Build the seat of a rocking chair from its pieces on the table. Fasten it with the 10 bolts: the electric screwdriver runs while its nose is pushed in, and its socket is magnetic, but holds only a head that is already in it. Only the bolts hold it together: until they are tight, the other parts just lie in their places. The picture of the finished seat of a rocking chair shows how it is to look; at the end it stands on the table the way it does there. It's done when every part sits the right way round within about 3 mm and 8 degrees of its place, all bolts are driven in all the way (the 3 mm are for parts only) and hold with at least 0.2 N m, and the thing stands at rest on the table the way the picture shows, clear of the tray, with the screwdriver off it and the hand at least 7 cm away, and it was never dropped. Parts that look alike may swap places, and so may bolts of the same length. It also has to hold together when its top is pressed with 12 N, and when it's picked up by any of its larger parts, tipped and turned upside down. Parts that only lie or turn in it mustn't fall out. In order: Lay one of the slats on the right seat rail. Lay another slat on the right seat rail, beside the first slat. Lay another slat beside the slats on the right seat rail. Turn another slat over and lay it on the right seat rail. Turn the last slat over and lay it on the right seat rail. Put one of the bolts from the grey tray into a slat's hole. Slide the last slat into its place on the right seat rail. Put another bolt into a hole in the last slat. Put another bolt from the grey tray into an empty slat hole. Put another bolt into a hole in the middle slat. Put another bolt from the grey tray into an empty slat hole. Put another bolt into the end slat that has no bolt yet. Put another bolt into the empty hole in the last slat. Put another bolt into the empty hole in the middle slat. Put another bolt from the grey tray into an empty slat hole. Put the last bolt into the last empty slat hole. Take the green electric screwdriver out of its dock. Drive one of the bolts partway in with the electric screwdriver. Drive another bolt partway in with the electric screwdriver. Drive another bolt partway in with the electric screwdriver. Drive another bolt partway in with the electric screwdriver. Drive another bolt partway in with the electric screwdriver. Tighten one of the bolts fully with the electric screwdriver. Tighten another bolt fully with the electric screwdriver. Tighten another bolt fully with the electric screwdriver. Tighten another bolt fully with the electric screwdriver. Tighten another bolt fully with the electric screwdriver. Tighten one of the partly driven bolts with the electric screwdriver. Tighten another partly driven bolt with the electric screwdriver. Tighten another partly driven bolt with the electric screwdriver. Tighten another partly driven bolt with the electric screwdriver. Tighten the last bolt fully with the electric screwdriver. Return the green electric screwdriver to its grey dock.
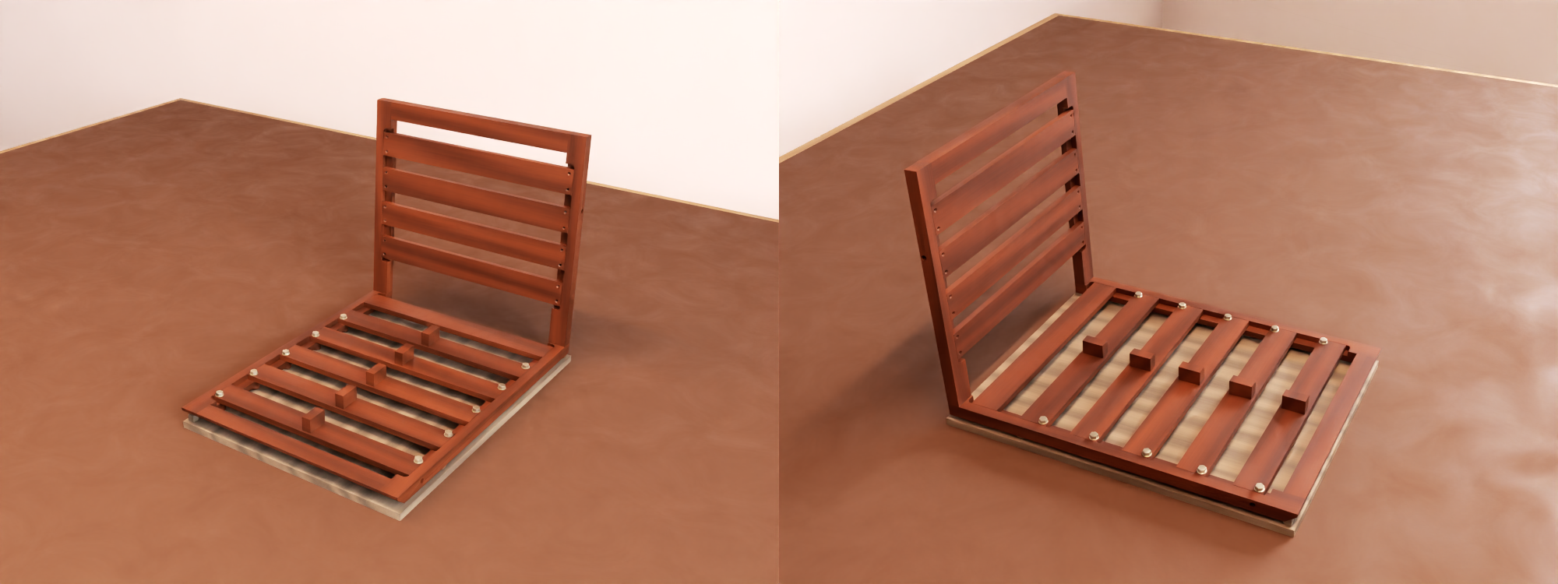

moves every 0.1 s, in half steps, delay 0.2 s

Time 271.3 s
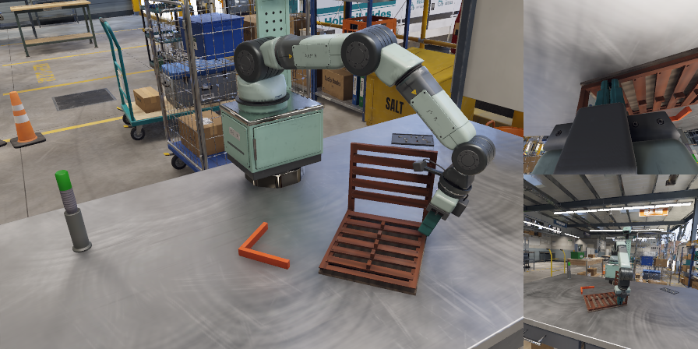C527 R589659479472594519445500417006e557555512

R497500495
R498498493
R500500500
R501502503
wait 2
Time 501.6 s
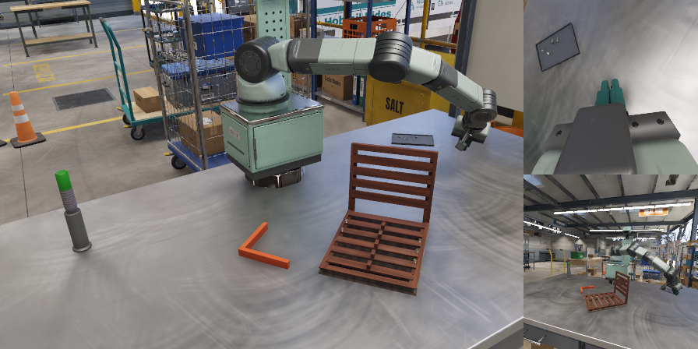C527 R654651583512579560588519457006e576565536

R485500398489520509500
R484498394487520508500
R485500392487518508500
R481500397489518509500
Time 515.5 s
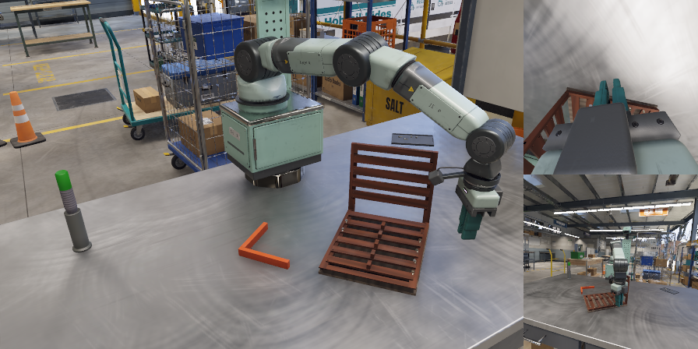C527 R607649460499600508498508400011e552559506

R577502575509498484500
R573500580511496485500
R568500581511496485500
R565502584511496487500
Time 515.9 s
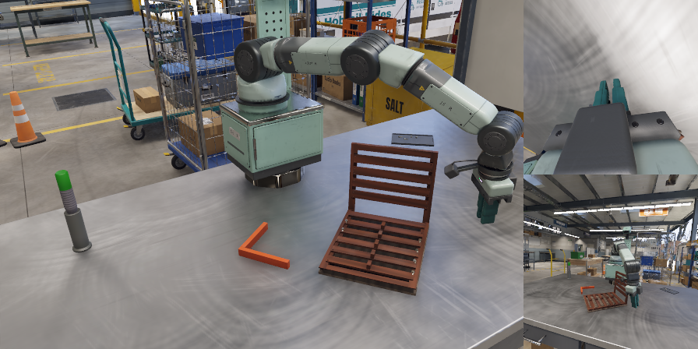C527 R624649476510598516501516401011e557559511

R563500584512496489500
R562502587512496489500
R556502586509496490500
R549502588509496492500
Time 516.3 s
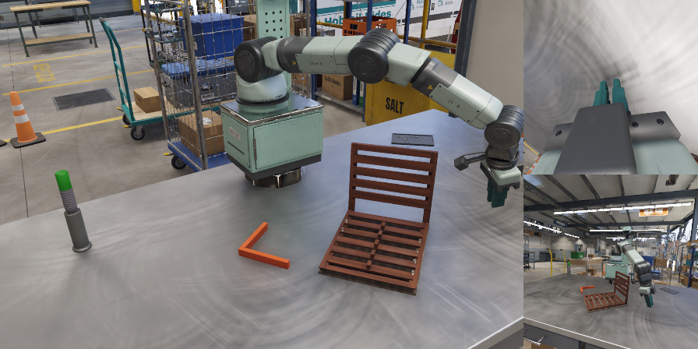C527 R639650495519595525506524403011e562559515

R548502593508496494500
R544502592508498494500
R539502599508496494500
R532502597506496496500
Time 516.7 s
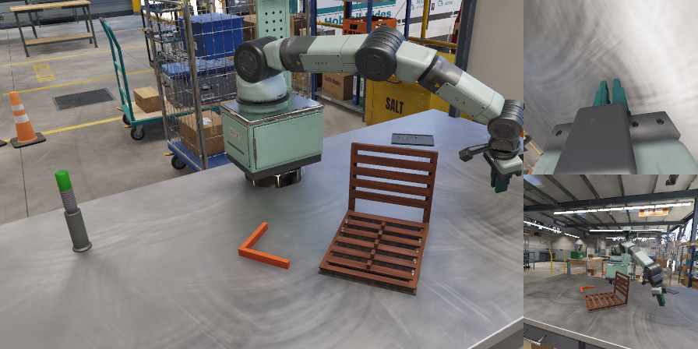C527 R650650515523592531510530405011e567560521

R528502602503496497500
R524502607503496497500
R519500605
R512500605501498498500
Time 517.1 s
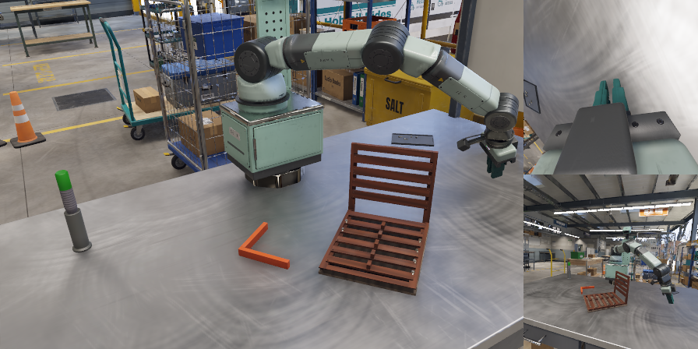C527 R656651537525590535514533407011e571558529

R505500601498496499500
R501502601498496499500
R495502599496496499500
R489502599494496498500
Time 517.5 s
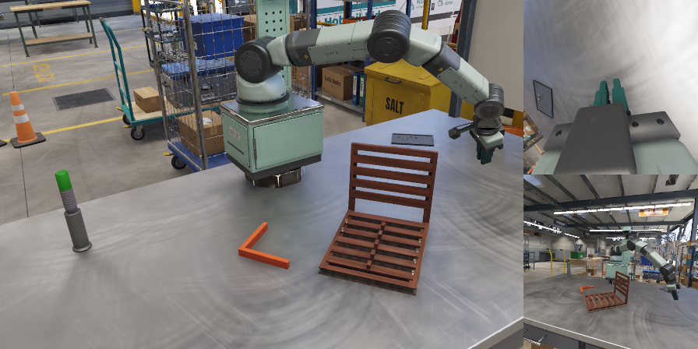C527 R658651560525590536517532407011e576553538

R488500603494498498500
R485502598494498498500
R481502597492498498500
R474504594490498497500
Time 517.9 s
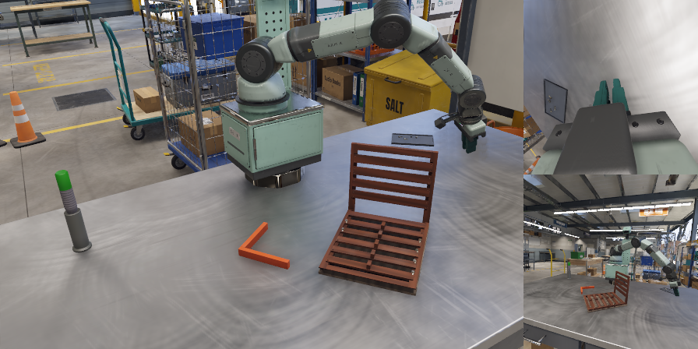C527 R656651582525591533519528406011e579546550

R469500597491498495500
R463500593489498494500
R459500594489498494500
R455500588490498492500
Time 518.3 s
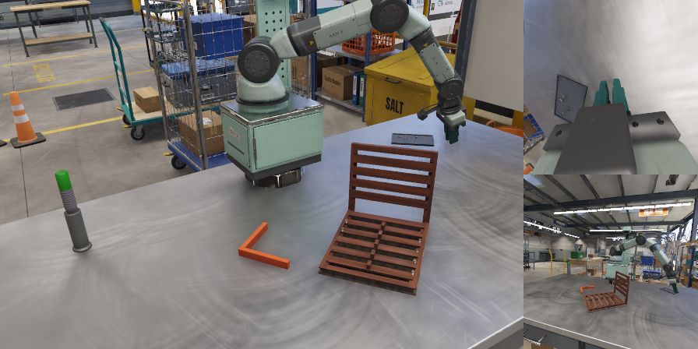C527 R650652603528592527521521405011e580540566

R451502585490498492500
R447504586488498492500
R446508583489500490500
R446508577491500489500
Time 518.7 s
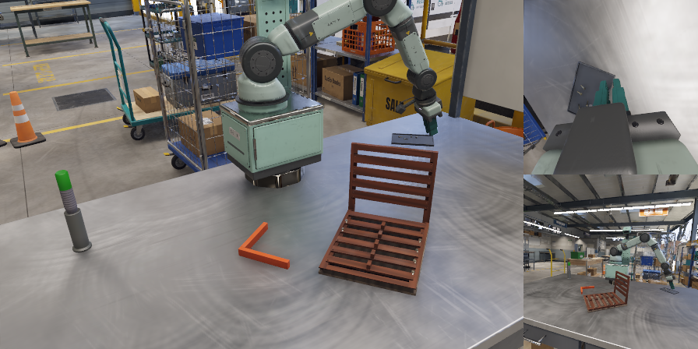C527 R640652622532592520524513404011e577533588

R449508567491498489500
R456508553492498491500
R462510545494500492500
R474512529496500494500
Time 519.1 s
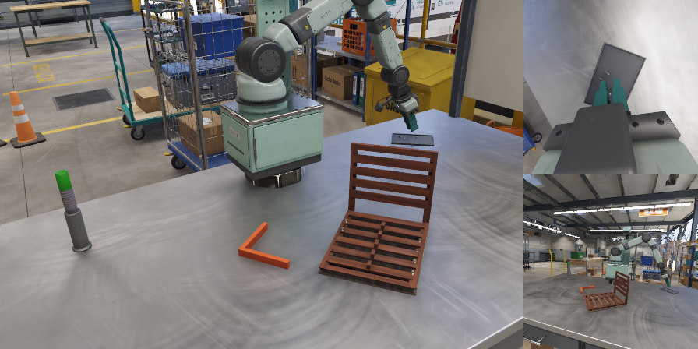C527 R628654638540591514525504403011e568530613

R481512521497500497500
R489510509499500497500
hold
R500502500
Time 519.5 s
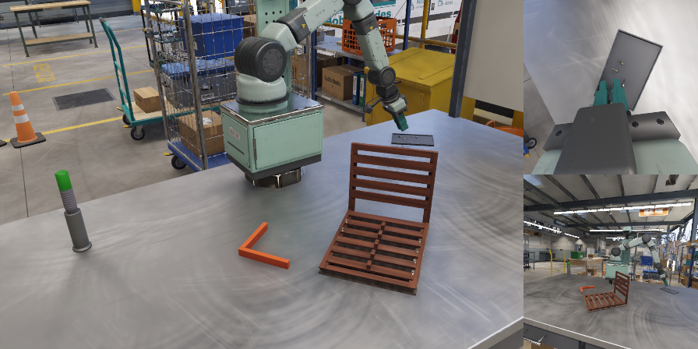C527 R623656644543589511525500403011e561531625

hold
hold
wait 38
R500502500501500496500
R500504500501502490500
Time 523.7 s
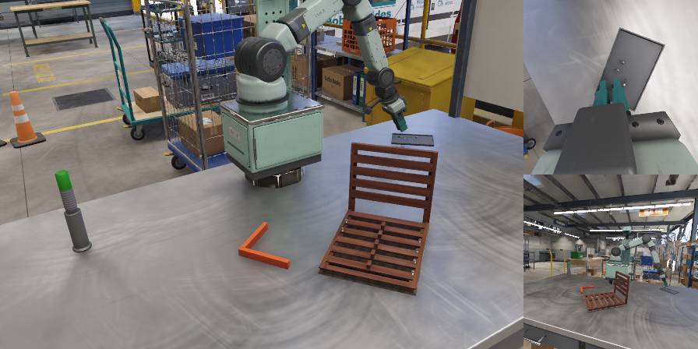C527 R623656644544589511525500403011e561532626

R500506500503502484500
R499506502505502478500
R497506501506502477500
R498504499506500477500
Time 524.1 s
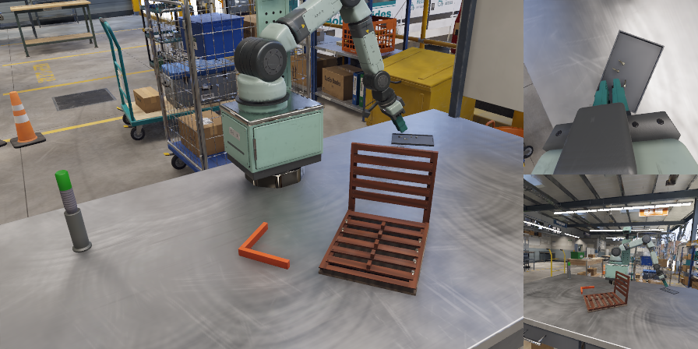C527 R623657644552585513524500403011e560533628

R499504497506500477500
R499506497506502477500
R498506499505502478500e502526513
R500508500504502482500
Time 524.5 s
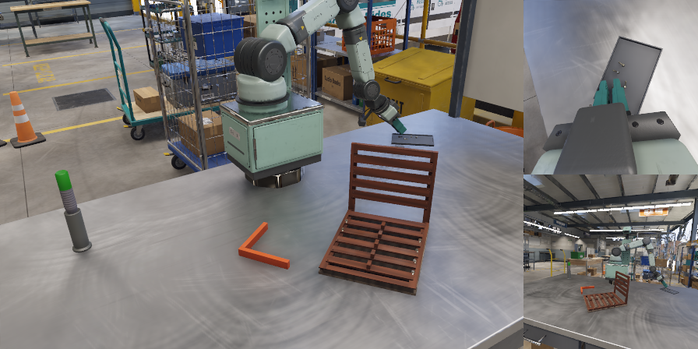C527 R622658644566574516524500403011e559537633

R500508500504500489500e508520501
R500508500502500492500
R500508500
R499506502
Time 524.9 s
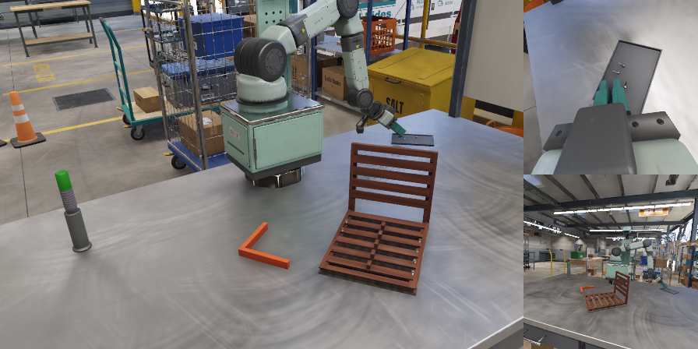C527 R622660643574565517523500403011e559542635

R500506500
R500506500
hold
hold
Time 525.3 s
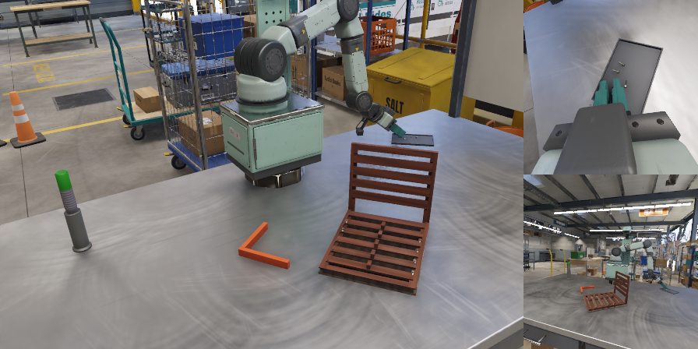C527 R622661644575564517523500403011e560544635

R500502500
hold
R500502500
R500502500
R498504499
